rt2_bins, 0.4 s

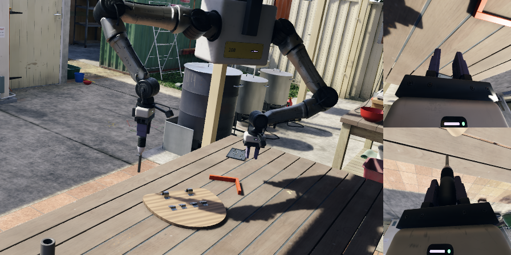R 200 -497 260, 0 0 -100, 77 -64 0, 31. L 193 65 115, 1 0 -100, -48 -88 0, 28. Base. Camera 1634 -1165 801, -81 50 -30, 48 87 13

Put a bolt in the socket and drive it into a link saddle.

0 128 128 128 128 128 128 255 128 128 128 128 128 128 179 100 180 112
